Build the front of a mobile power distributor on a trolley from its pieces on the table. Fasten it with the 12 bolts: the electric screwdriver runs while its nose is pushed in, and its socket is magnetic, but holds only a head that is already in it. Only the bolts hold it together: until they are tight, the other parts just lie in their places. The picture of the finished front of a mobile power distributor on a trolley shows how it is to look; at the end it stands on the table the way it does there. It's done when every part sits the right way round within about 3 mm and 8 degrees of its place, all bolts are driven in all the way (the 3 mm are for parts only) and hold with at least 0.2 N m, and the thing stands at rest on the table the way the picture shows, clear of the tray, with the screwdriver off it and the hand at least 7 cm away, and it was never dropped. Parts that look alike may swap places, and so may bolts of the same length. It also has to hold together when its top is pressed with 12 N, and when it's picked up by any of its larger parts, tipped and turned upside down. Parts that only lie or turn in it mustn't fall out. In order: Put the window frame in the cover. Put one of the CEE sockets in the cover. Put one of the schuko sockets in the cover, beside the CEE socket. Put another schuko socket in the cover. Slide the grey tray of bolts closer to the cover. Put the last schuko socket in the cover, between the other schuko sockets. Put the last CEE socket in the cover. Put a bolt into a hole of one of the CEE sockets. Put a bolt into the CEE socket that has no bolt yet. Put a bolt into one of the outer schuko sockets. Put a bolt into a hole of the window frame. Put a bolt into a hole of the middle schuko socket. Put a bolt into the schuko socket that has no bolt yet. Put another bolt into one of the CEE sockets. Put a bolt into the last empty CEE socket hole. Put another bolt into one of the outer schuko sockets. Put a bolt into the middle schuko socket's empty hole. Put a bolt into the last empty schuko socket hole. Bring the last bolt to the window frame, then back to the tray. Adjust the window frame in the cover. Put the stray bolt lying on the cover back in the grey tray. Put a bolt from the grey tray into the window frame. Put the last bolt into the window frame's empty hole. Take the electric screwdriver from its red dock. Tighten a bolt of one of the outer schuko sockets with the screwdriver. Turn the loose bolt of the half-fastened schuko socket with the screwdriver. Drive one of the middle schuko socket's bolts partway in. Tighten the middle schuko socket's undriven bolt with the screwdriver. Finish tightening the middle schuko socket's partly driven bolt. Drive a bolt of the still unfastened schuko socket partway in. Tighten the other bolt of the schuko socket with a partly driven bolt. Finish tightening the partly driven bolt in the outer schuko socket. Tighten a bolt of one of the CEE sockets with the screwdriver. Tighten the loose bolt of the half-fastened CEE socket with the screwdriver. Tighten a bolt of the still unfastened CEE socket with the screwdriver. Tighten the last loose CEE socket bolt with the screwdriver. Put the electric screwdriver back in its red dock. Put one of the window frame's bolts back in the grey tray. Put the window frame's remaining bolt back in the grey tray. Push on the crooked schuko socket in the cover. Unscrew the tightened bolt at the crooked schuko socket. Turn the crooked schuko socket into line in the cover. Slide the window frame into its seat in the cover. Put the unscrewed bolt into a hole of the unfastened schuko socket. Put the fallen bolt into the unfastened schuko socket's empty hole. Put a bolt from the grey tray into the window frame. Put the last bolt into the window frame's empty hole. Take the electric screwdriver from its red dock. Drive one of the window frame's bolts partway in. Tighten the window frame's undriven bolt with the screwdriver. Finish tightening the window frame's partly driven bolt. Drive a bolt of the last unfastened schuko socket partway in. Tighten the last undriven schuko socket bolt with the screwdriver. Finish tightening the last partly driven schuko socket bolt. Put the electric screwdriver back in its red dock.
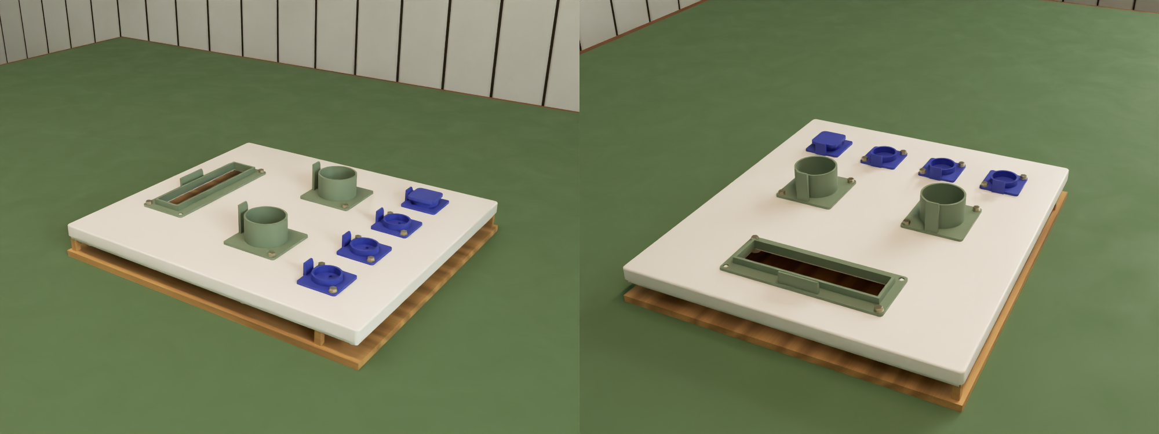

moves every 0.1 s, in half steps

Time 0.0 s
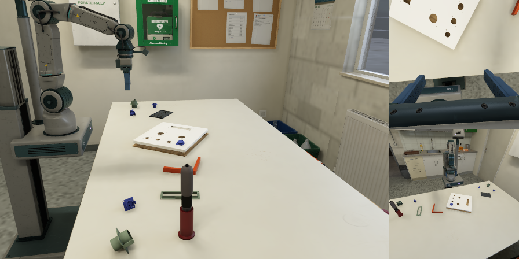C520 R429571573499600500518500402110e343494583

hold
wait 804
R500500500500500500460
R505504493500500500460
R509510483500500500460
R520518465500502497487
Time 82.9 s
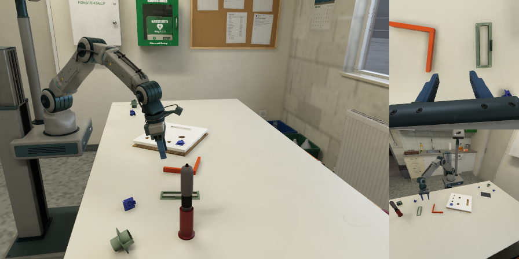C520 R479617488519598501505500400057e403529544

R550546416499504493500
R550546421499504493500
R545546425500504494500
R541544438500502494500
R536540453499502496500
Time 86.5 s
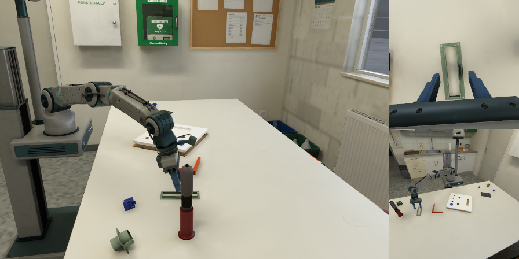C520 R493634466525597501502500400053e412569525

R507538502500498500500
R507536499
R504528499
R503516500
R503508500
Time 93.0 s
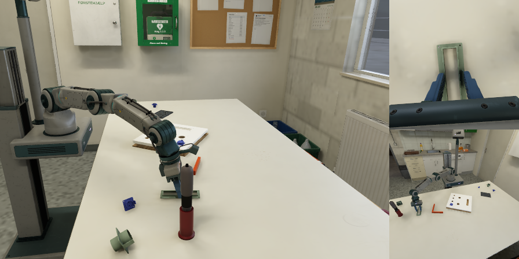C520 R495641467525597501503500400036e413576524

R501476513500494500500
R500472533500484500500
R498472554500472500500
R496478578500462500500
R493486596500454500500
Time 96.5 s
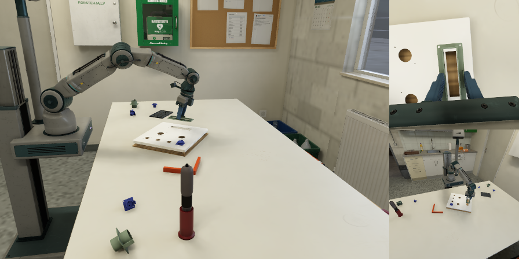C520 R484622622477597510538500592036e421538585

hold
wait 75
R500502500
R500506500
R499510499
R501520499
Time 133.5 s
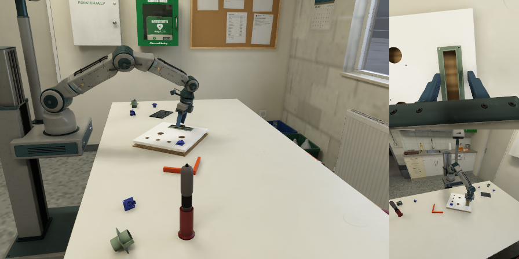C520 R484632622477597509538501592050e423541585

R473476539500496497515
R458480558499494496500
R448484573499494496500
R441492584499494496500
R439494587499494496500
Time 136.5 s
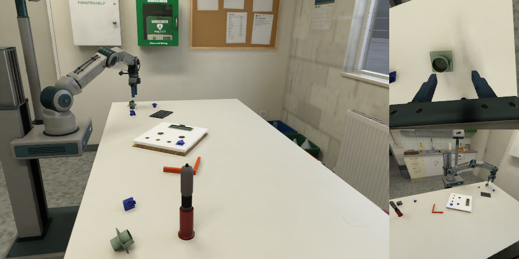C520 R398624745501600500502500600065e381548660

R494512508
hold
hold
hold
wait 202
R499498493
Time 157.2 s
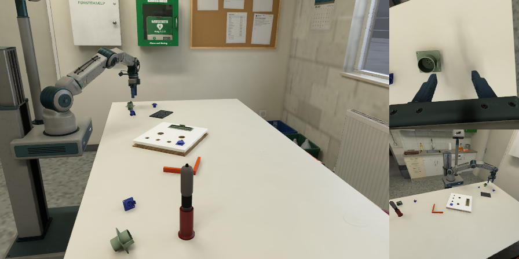C520 R397625746501600500502500600065e381549661

R494494481
R490490466500502500500
R486488453500506500500
R485492448500506500500
R486500453500504500500
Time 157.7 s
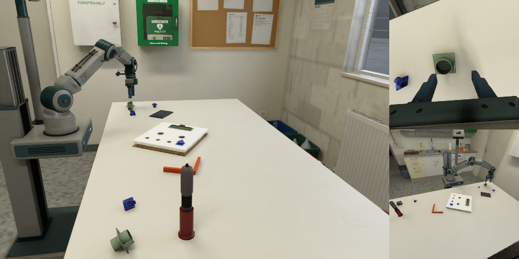C520 R394623736501600501505499600065e381538654

R490506468
R495510486500502500500
hold
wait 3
R500500500
hold
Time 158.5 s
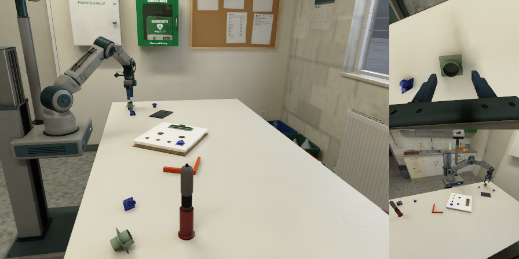C520 R393625733501600501506499600065e382535651

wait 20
R500504500500500500496
R500512497
R500524497
R500536497
R497542497
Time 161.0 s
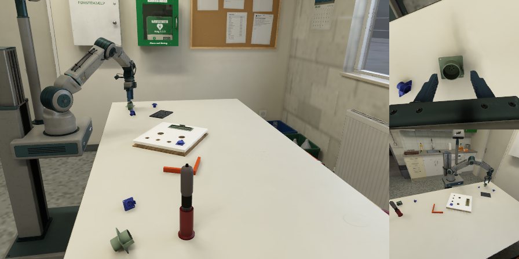C520 R393629733501600501506499600061e382537652

R496540498
R497528497
R499516499
R501508499
hold
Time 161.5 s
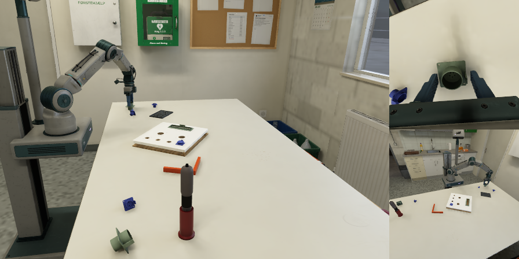C520 R393636732501600500506499600061e383539653

hold
hold
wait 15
R499500499500500500460
R499500499500500500460
R500500500500500500460
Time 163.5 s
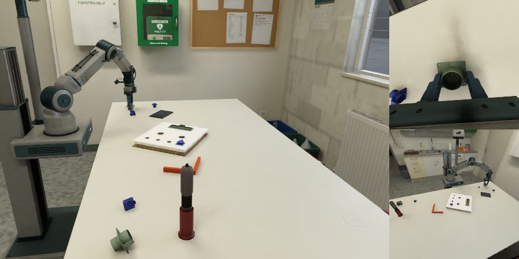C520 R393636732501600500506499600044e383539653

R500500500500500500490
R500500500500500500490
R500500500500500500490
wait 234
R500496500
R500490500
R503482494
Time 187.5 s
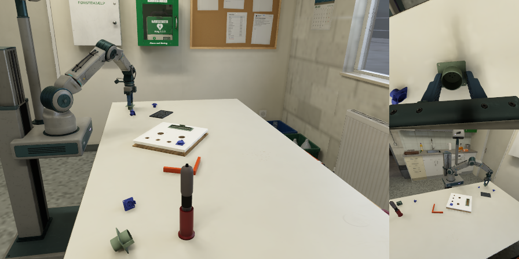C520 R393635732501600500506500600044e383539653

R506476489
R518474475500502500500
R531474460499504499500
R549480441499506499500
R557488426499506499500
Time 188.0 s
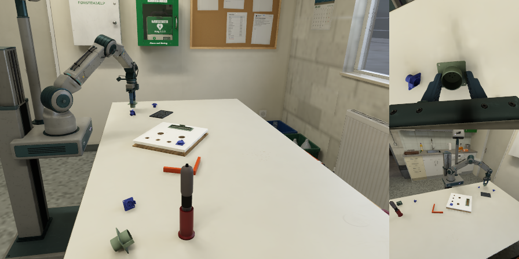C520 R401629722502600500509500600044e385532646

R561494416500506497500
R562496410500506497500
R562496408500506497500
R563496406499506499500
R560494406497508497500e506468448
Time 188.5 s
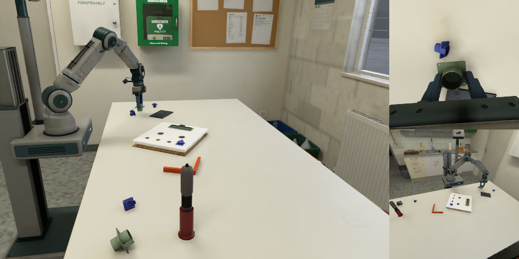C520 R415628701504600500514499599044e390522631

R559494408497508497500
R555492406499506496500
R555492403500506497500
R553492402500506497500
R551494402499506499500
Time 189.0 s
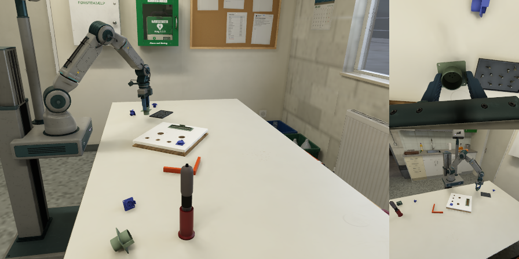C520 R430627676507600499520499598044e391515617

R549494400497506497500
R549492400497508497500
R548492399499508496500
R546492400500508497500
R544492400499506499500
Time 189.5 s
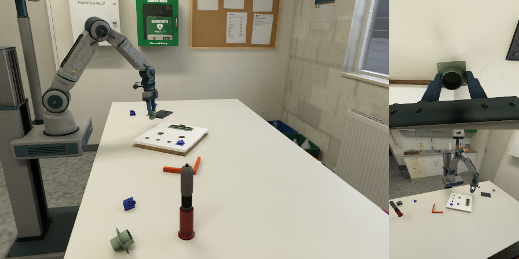C520 R443625648510600498527500596044e391510603

R542490401497506497500
R539492398499508496500
R535492397500508497500
R533494394499508499500
R532494397497508497500
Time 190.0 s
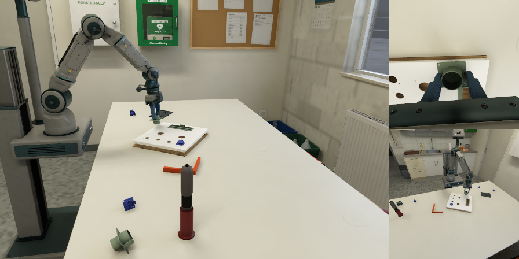C520 R453623621512599496533500594044e389507591

R531494398497506497500e493494469
R529496402499506496500
R523502419500506497500
R517508438499504499500
R510512464
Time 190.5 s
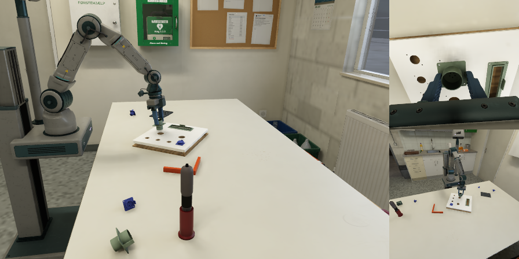C520 R459623600514599494537500593044e389507583

R505512482499502499500
R502508493
R501504499
hold
hold
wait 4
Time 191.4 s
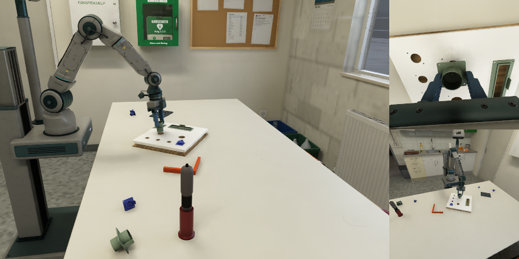C520 R459625599514599494538500592044e390508583

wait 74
R500502500
R503506500
R503510500
R503512500
R500510500
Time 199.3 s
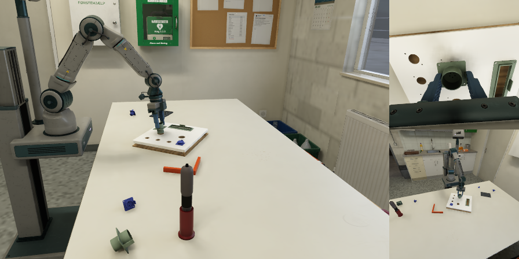C520 R460627599514599494538500592044e391509583

R499508501
R499506501
R500506500501500501500
R500504500503500503500
R501504501503500506500
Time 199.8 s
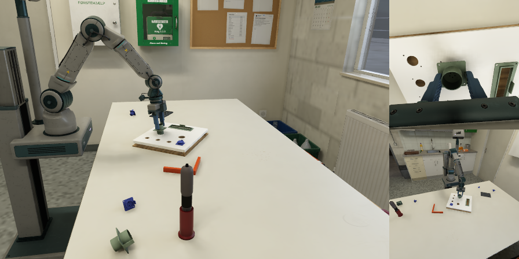C520 R460629599513599495538500592044e393509583

R501504501504500507500
R501502501502500509500
R500500500503500506500
hold
R500500500501500501500
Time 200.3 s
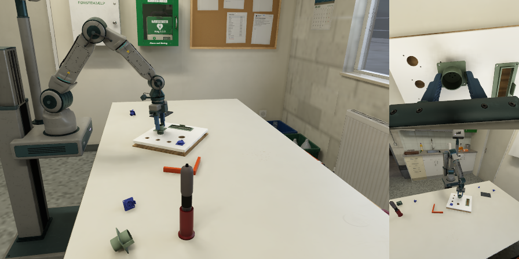C520 R460629599508600497538500592044e395511581

hold
hold
R499500501
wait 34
R500502500503500503500
R501504501503500506500
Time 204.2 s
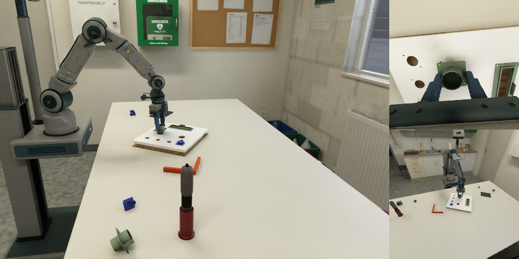C520 R460629599507600497538500592044e395511581

R501508501502500509500
R503512500504500510500
R503516500
R501518501503500503500
R500514500
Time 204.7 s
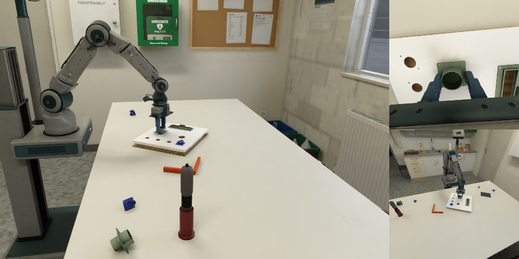C520 R461633599501600499538500592044e400514579

R500510500
R500508500
R500506500
hold
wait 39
R500502500500500500514
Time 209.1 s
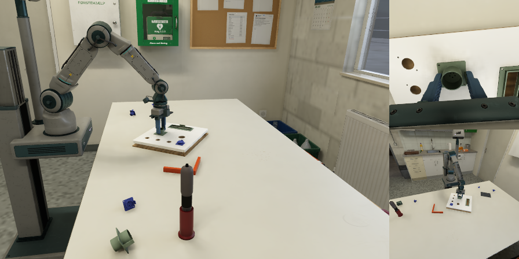C520 R461634599501600500538500592044e400515579

R500502500500500500513
hold
hold
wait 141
R500498500
R500492500
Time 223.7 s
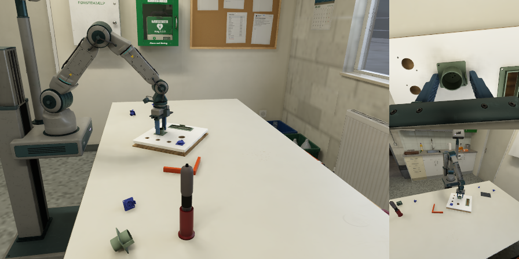C520 R461634599501600500538500592057e400515579

R500482500
R499474501
R495466507501496501500
R491462519500492503500
R483466538501486504500
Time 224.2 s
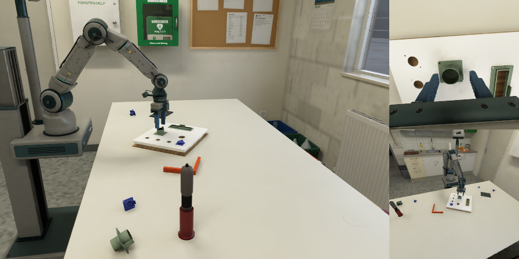C520 R459626602500600500535500594057e397512579

R472476558502478509488
R462488576504470513500
R457498589502466514500
R454504597502462514500
R452506599501462516500
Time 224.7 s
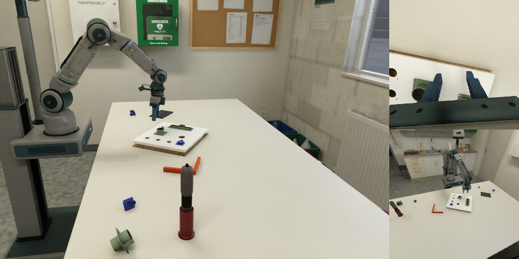C520 R450624620490600501510500600045e397513584

R451506597501462516500
R452506596499462514500
R452506596499460514500e522524553
R452506599498460515500
R452506599495462515500
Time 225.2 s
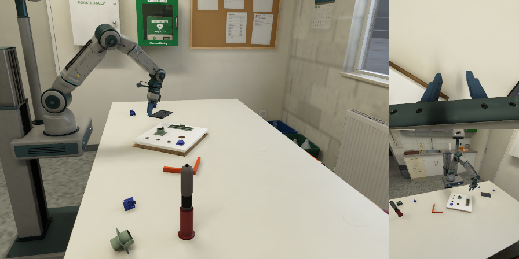C520 R437626648476597493471500596045e403519596

R449504596495462515500
R449504596495462513500
R451504594494462514500
R454506594492462512500
R455506593492462512500
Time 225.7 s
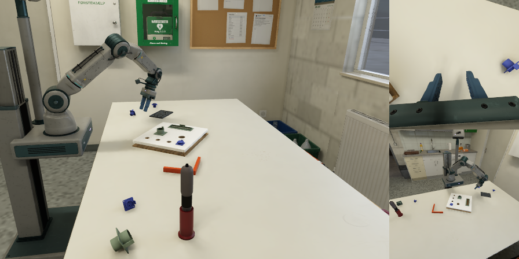C520 R425627670470593479443500582045e409530615

R455506593491462511500
R457504592490462509500
R458504590490462509500
R460504589490462509500
R463508583488464508500
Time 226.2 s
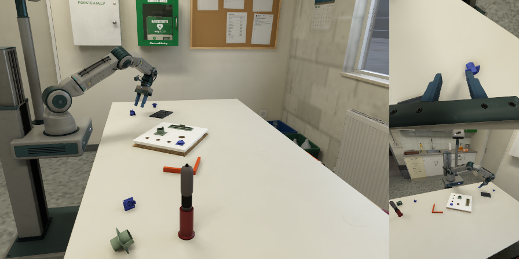C520 R414628696473587459417500555045e406547639

R466510575488468505500
R471514554491474505500
R479516533494482503500
R489514515499490501500
R494510505500496500500
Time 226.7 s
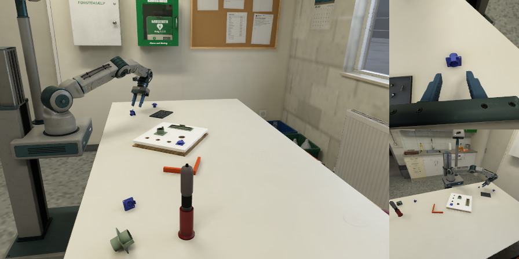C520 R408631707478584450408500540045e398561655

R499506499500498500500
hold
hold
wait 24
R500500500500500500496
R499506496
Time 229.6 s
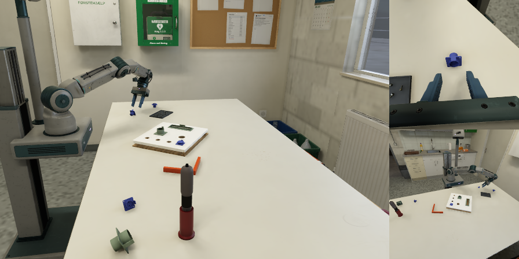C520 R408632707478583449408500539041e397562655

R496512490
R494524481
R490532477
R490532477
R491526481
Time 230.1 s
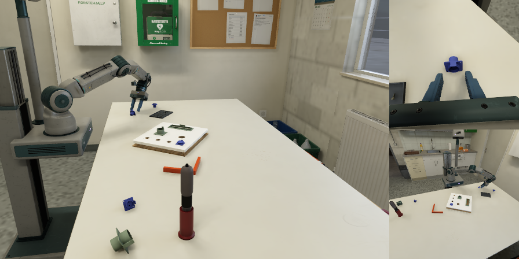C520 R406638702478583449408500539041e400560653

R495518488
R495510494
hold
hold
hold
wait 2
